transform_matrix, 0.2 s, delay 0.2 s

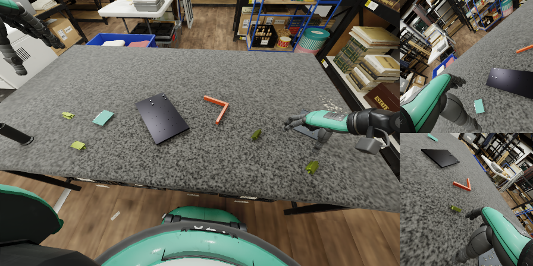R 415 -300 104, 1 0 -100, 75 66 1, 94, tips 15 -7 124, 24 100 126, 6 104 126, -10 40 65, -21 39 59. L 426 417 346, 0 0 -100, -100 0 0, 96, tips 15 12 123, 21 -106 124, 4 -106 125, -13 -107 122, -28 -104 102. Base. Camera 136 8 509, 55 7 -83, 10 -99 -1
right matrix: -0.663 0.749 0.007 0.415 0.749 0.663 0.002 -0.300 -0.003 0.006 -1.000 0.104; gripper: 0.094; thumb: 0.015 -0.007 0.124; index: 0.024 0.100 0.126; middle: 0.006 0.104 0.126; ring: -0.010 0.040 0.065; little: -0.021 0.039 0.059
left matrix: -0.003 -1.000 0.000 0.426 -1.000 0.003 -0.002 0.417 0.002 0.000 -1.000 0.346; gripper: 0.096; thumb: 0.015 0.012 0.123; index: 0.021 -0.106 0.124; middle: 0.004 -0.106 0.125; ring: -0.013 -0.107 0.122; little: -0.028 -0.104 0.102
base: 0.000 0.000 0.000

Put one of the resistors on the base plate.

right matrix: -0.683 0.731 0.011 0.399 0.731 0.683 0.012 -0.320 0.001 0.016 -1.000 0.097; gripper: 0.026; thumb: 0.017 0.037 0.123; index: 0.022 0.074 0.126; middle: 0.006 0.079 0.124; ring: -0.010 0.040 0.060; little: -0.020 0.040 0.055
